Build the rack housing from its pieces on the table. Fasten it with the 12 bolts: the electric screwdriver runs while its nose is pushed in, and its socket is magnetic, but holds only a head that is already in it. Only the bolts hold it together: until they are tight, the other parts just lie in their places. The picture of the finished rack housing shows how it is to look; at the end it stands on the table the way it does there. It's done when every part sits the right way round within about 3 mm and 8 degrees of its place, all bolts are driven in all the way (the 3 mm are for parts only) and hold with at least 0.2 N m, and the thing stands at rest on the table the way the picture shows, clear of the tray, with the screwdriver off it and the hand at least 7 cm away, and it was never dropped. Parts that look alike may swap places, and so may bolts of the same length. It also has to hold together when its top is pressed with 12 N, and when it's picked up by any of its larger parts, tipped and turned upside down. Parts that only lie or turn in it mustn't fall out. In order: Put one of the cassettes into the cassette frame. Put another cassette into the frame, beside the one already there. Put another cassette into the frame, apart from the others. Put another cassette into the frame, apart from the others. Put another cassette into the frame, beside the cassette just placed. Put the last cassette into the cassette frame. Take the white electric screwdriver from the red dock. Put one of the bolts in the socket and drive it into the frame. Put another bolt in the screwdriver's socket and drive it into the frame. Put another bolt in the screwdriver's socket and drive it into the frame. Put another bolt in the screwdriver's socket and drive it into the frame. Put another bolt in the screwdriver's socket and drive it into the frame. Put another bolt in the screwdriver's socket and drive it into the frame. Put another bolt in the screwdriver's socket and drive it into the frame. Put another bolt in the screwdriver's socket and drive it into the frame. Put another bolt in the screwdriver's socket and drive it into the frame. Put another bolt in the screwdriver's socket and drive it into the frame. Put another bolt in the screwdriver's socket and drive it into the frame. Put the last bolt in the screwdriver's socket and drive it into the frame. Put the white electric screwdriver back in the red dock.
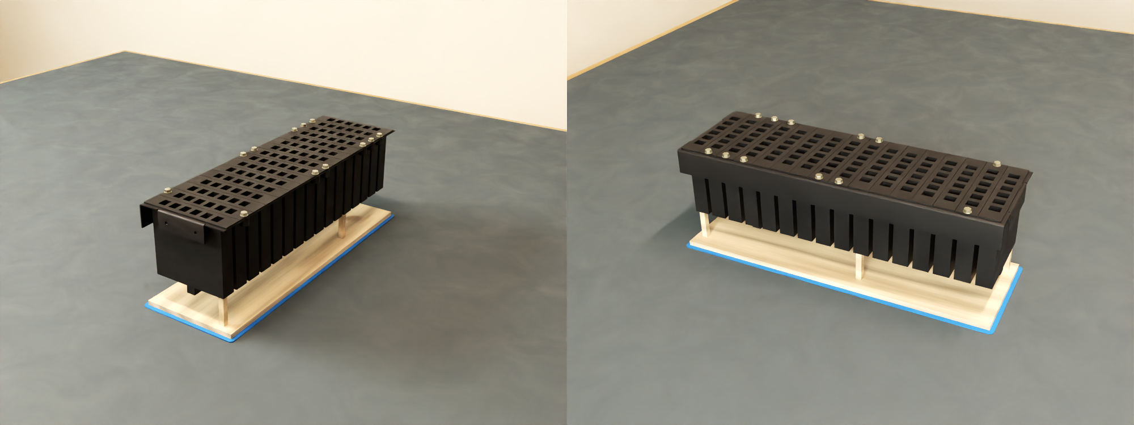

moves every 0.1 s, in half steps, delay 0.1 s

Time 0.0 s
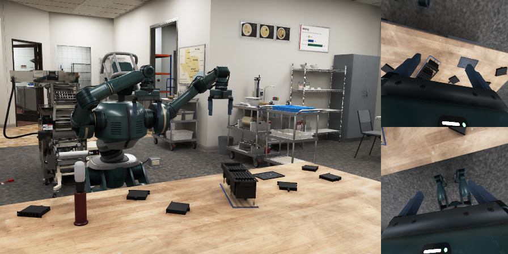C508 R449546653500600500414500450110e387522624 L539544688501600500587499549110e515506758

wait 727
R497502496 L503498506500498500500
R488508486498500500500e476492495 L508494517498494500500
R473518472496500498500e449482489 L517488537496488501500
R456530454495500495500e419478486 L529484558494482503500
R445538440493500495500e403478485 L537490573491476505500
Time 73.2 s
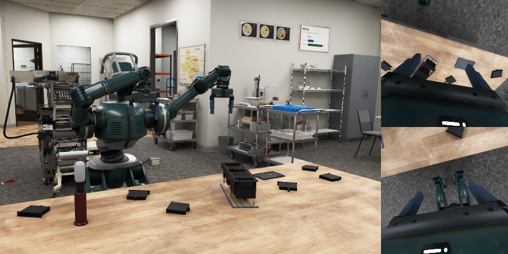C508 R445549648501600497414500450110e381520622 L542542694500600498584501555110e515508761

R440540436492500497500e405490488 L542502582491472507500e498528564
R440540436492500497500 L540520580493470509500e486522563
R440540434492500497500 L535538573493470509500
R440540434492500497500 L527558558492474513500
R438542432492500497500e418536491 L515580540492478515500
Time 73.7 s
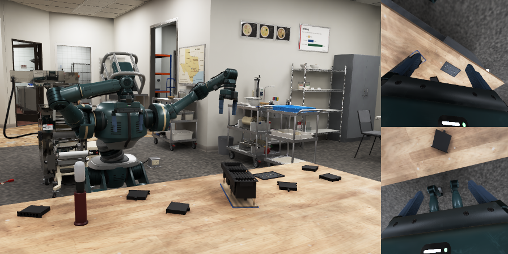C508 R429560630505599490414500450110e357522617 L552547715494599488566513574110e515517778

R437544429493500495500 L498592518494482515500
R439542430493500495500 L483590492496488514500
R440542432492500497500 L471586472496494514500
R440542434490500497500 L463582457496500512500
R438542435490502497500 L459574446497504510500
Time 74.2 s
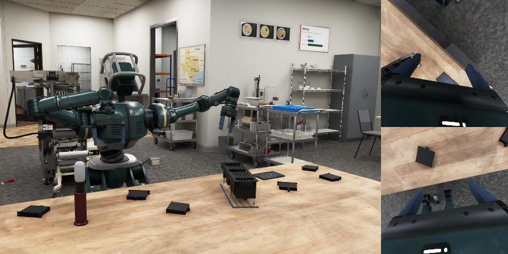C508 R412572611510598483414500449110e335533616 L549571714482597481554526580110e519538786

R438542435492500497500e433532522 L456566438497506508500
R449536445494500497500 L452558433497506506500
R465524461494500497500 L446550431496508503500
R481514477 L445546428496510503500
L447540427496512501500
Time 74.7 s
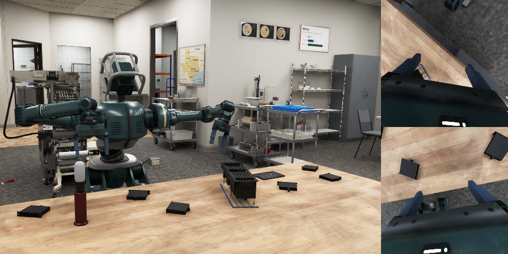C508 R399581596513597477414500450110e319542621 L535587696475595479557531576110e526554779

L447534425496512499500
L442528422494514499500e509548427
L438526421494514497500
L437522423495514495500
L437518423495516495500e500528423
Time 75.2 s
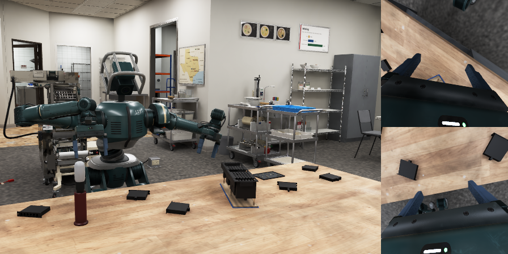C508 R399581596512597477414499450110e319542621 L519596675474594479567533567110e531576757

L435516425493516495500
L433514427493516493500
L431512429493518493500
L431508429491518493500
L428508430489518491500
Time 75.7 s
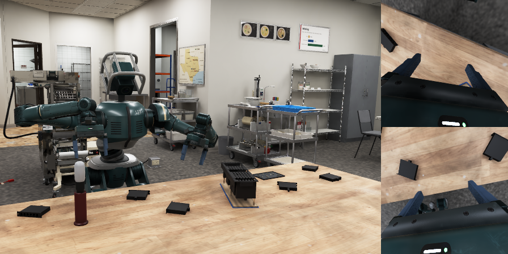C508 R399581596512597477414499450110e319542621 L503599656476595478577532554110e529584734

L426508434489518489500
L426506436490518487500
L426506436490520487500
L421506437488522486500
L419506439486522484500
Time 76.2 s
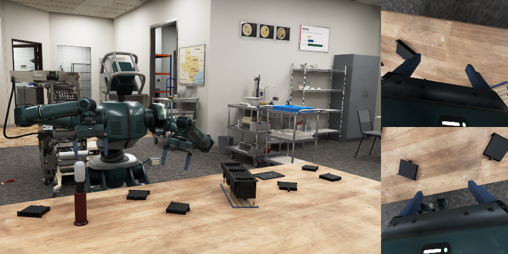C508 R399581596512597477414499450110e319542621 L480602636483595472590526534110e521586712

L419508441484522482500
L420512445484522482500
L418516447482524480500
L420524449482524480500
L428532452482524480500e459498460
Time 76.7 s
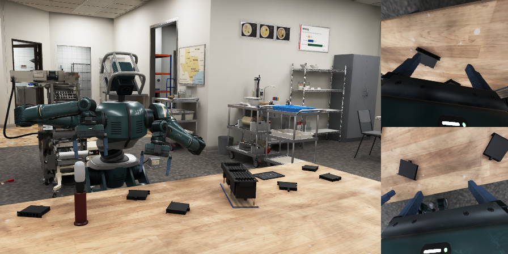C508 R399581596512597477414499450110e319542621 L458605620493592461599511510110e509586694

L441532460484520482500
L457526472488514486500
L476516483493508493500
L491506493496504498500
L498502500
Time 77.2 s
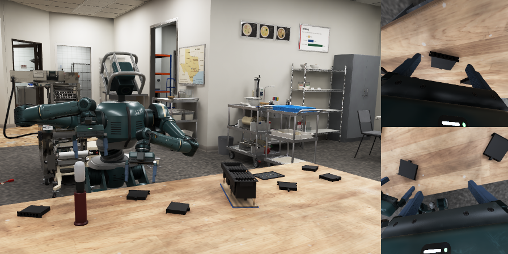C508 R399581596512597477414499450110e319542621 L446612612499588452600499496110e500586687

hold
hold
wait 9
L500502498
L501506496
L501514494
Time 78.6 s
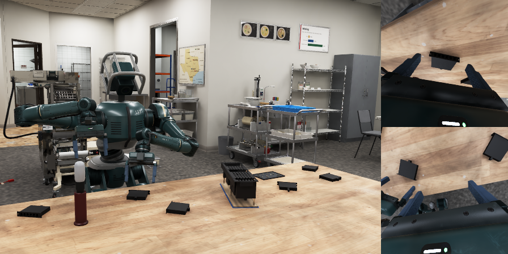C508 R399581596512597477414499450110e319542621 L446612611499588452600499496110e500586687

L502524488
L502530484498500500493
L502530484
L500526488
L499520492
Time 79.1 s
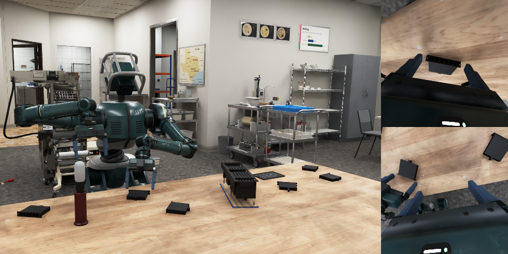C508 R399581596512597477414499450110e319542621 L446619608499587452600498496103e498589687

L499514494500500502500
L501506496
L501502496
hold
hold
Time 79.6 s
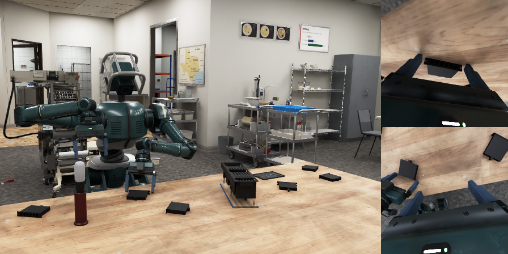C508 R399581596512597477414499450110e319542621 L446622607498587452600499496103e497590687

L500500500500500500477
hold
hold
hold
hold
hold
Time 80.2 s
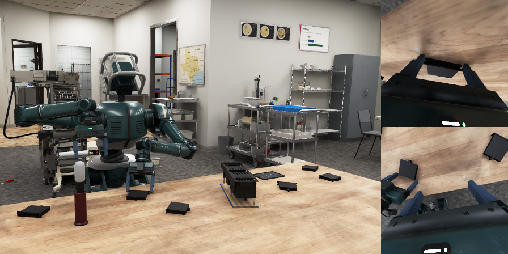C508 R399581596512597477414499450110e319542621 L446622607498587452600499496093e497590687

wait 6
L500496500
L500490500
L500476500
L500462500
L500448500
L500436500
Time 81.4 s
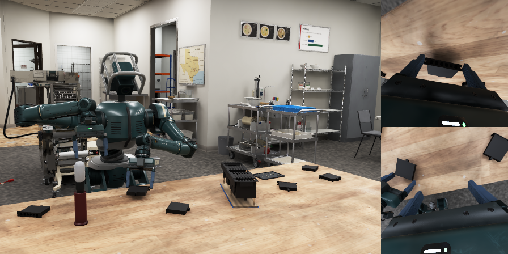C508 R399581596512597477414499450110e319542621 L446616607498588452600499496093e498588686

L500440500
L500458500
L500478500
hold
hold
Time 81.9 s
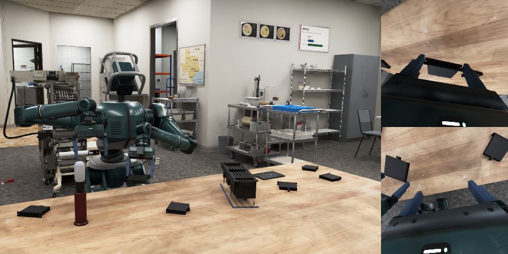C508 R399581596512597477414499450110e319542621 L446604607498588452600499496093e498582683

hold
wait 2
B502497500
B505492500
B509486500
B513480500
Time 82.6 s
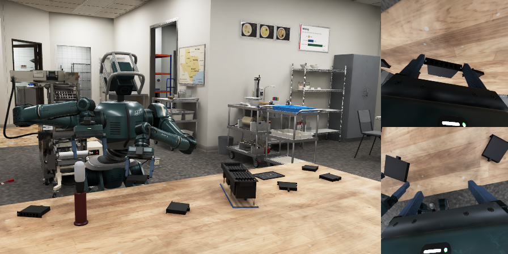C508 R397581594512597477414499450110e318542620 L445604604498587452600499496093e497582682

B517474500
B520470500
B522467500
B522466500
B522467500
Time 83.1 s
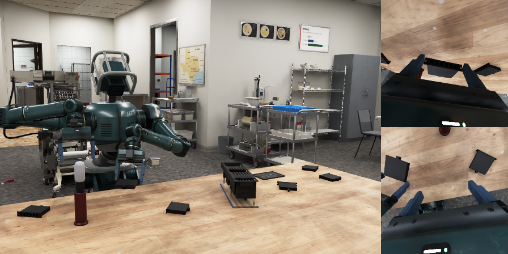C508 R389581577512597477414499450110e310542604 L437604588498588452600499496093e489582666

B521468500
B519470500
B517474500
B514479500
B510485500
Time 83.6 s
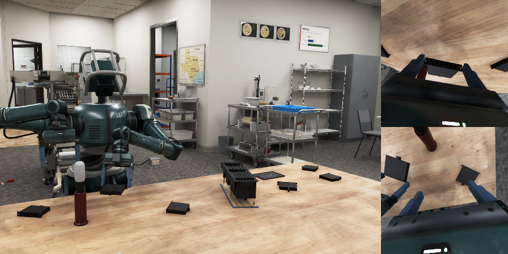C508 R380581559513597477414499450110e301542586 L427604570499588452600499496093e480582648

B506491500
hold
hold
hold
hold
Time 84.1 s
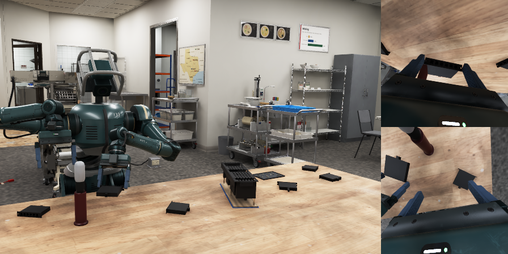C508 R378581556512597477414499450110e298542581 L426604567498588452600499496093e477582643

hold
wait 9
L508498503502494500500
L521494507506486501500
L545488514512470502500
L572482523518450500500
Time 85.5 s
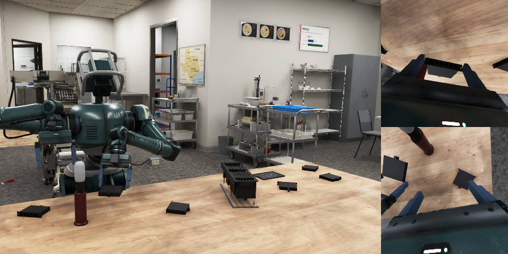C508 R378581556513597477414499450110e298542581 L428604567501589454600500501093e478582643

L591478530522436503500e522464501
L597478533524432505500e539438507
L596476535523430507500e547420514
L596474537521428509500e548418520
L596472537519428510500e545424528
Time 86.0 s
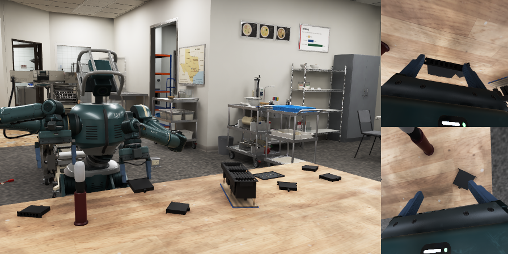C508 R378581556513597477414499450110e298542581 L452598575517596478583498555093e485569645

L594472534515430512500e538432531
Re500496500 L588472534512432514500e536436535
L586478533512432514500e532442536
L589476532510430515500e528460536
L591468532506430517500
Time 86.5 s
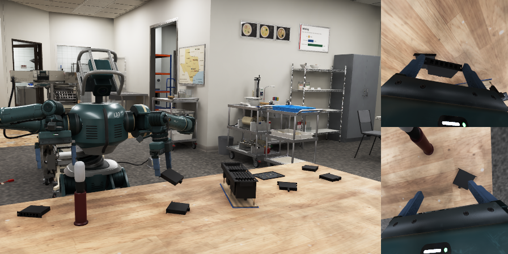C508 R378582556512597477414499450110e298542581 L477592585511599503531493595093e496551654

L589472532504430517500
L587472527504432517500
L585472525502432518500
L590472524497430520500
L590472522495432520500e518488533
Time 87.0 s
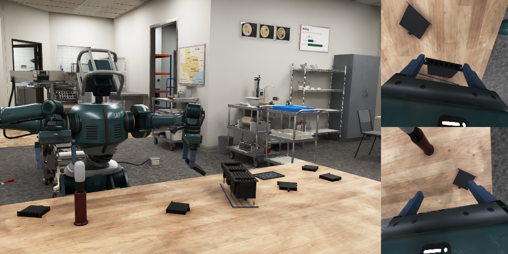C508 R378581556513597477414499450110e298542581 L502584594488599507466489593093e502548663

Re500502500 L588472521493432519500
L588472519487432521500e516494534
L592474518483432520500
L593468516480432518500
L593472516478432517500
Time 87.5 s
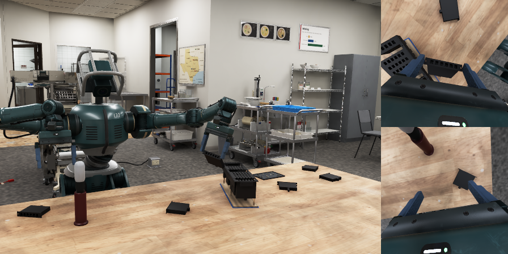C508 R378581556513597477414499450110e298542581 L527576600470594483418484555093e507546672

L593472516472434515500
L595472514468436512500
L589476516468440510500
L577486514469448506500
L555500509478462501500
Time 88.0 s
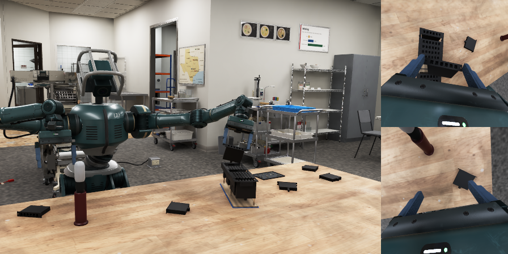C508 R378581556513597477414499450110e298542581 L552569605481580443402478502093e512549687

L530512504488480500500
L510516501
L502512500498498500500
L500508500
hold
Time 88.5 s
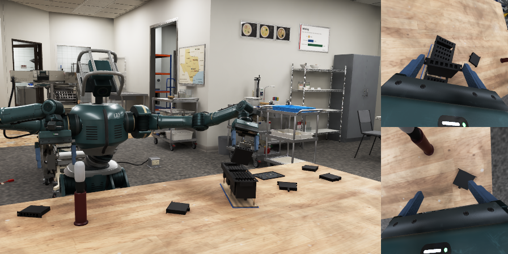C508 R378581556512597477414499450110e298542581 L560571606492573432404477486093e514554695

hold
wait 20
L500502500
L500504502
L500506502
L500506502
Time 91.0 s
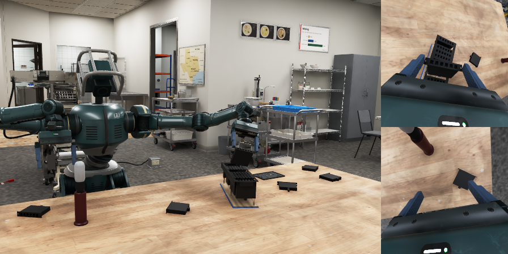C508 R378581556512597477414499450110e298542581 L560572606492573432404477486093e514555695

L498508500502500500500
L498506500
L498504500
L500504502
L498506502
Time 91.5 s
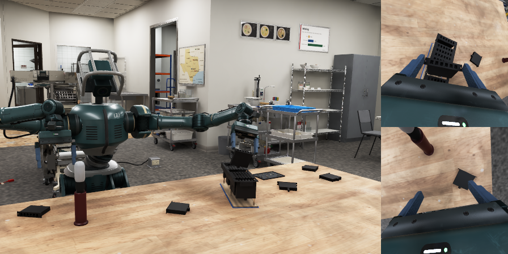C508 R378581556512597477414499450110e298542581 L560574607492573432404477486093e514555696

L496508501
L496508503
L498508504
L499508504
L500506502
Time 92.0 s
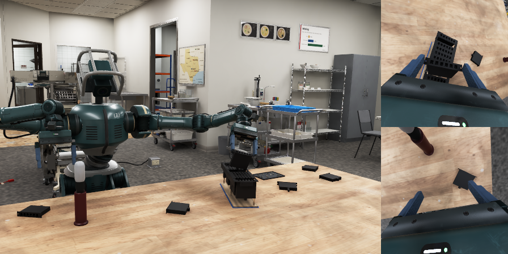C508 R378581556512597477414499450110e298542581 L559576607492573432404477486093e514556698

L498504502
L498504500
hold
L500502498
L500500498498500500500
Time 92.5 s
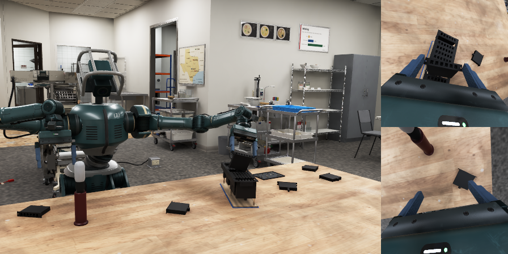C508 R378581556512597477414499450110e298542581 L559577607492573432404477486093e514557699

L502500500494500499500
L501500506490500499500
L499500508488500498500
L497500508488502496500
L497500508488502496500
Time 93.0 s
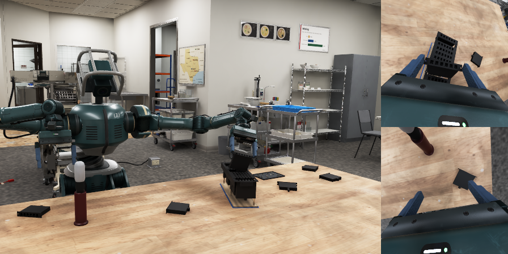C508 R378581556512597477414499450110e298542581 L559578608493569428404477487093e514559702

L499502508488502496500
L499502508489500494500
L497502508489500493500
L495502507491502491500
L493504505493502491500
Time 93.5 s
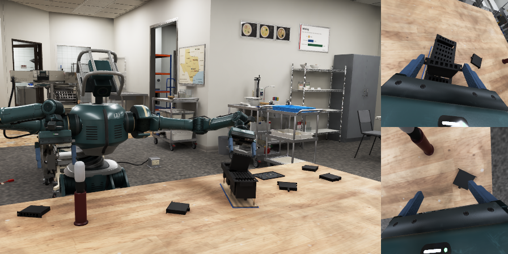C508 R378581556513597477414499450110e298542581 L558578610496562422402480490093e514561711

L493504505493502489500
L495504505493502489500
L496504503495500491500
L496506503497500492500
L496508503497500492500
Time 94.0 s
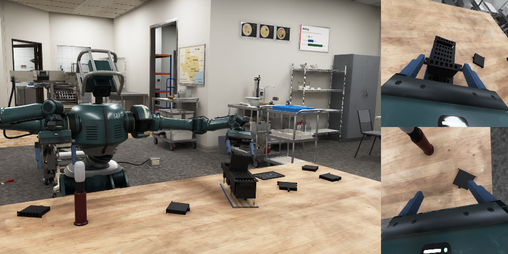C508 R378581556513597477414499450110e298542581 L557579612500556417401490493093e513562717

L496508503497500492500
L496508503497500492500
L496508503497500494500
L496510503497500496500
L496508501497500496500
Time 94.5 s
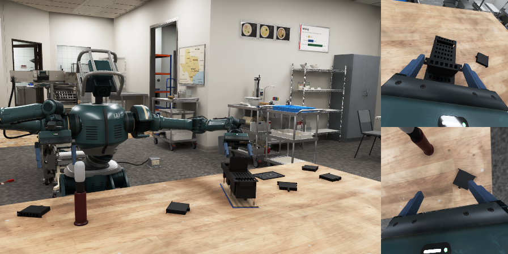C508 R378581556513597477414499450110e298542581 L555581612505554416400497493093e512562722

L498504502
hold
hold
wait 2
L500502500
L498508502500500498500
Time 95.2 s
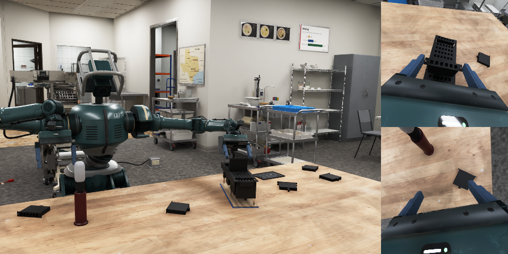C508 R378581556512597477414499450110e298542581 L555583613506552415400499493093e512562723

L498516502498500498500
L500528502
L500538502498500500500
L500540502
L500536500
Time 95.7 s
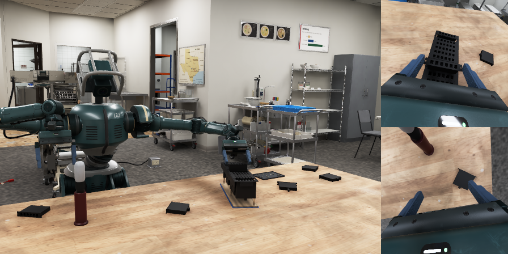C508 R378581556512597477414499450110e298542581 L555590613506551414400500492093e511563724

L500526500
L498516500
L498508500
hold
L500502500
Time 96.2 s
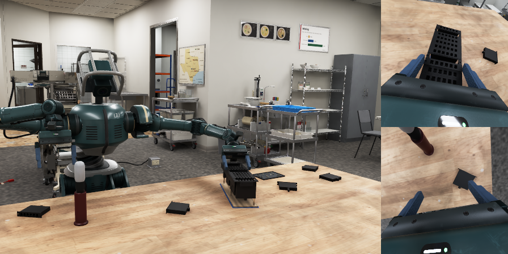C508 R378581556513597477414499450110e298542581 L554595613507551414400500492093e511565724

L500502500500500500514
L500502500500500500509
hold
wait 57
L500498500
L500492500
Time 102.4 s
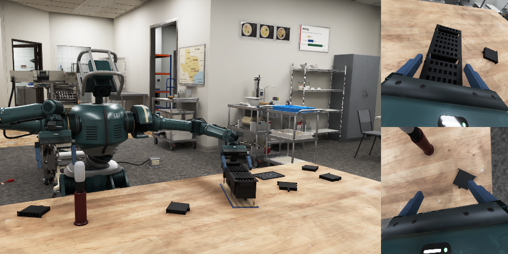C508 R378581556512597477414499450110e298542581 L554595613507551414400500492102e511565724

L496484498502502500508e502490496
L485476492508510501500
L468472484516518500500
L445480473527532497500
L428490464535542496500
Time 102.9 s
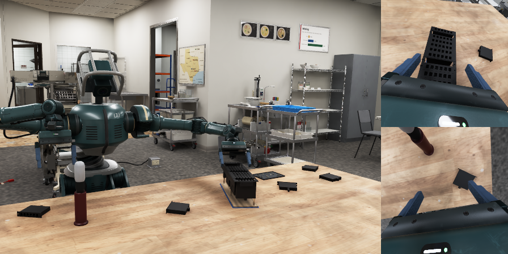C508 R378581556512597477414499450110e298542581 L551590611500556417400500500110e512563721

L415500459539548493500
L411508458542552487500
L412512460542554483500
L414514461541552481500e488474392
L417516459537552477500
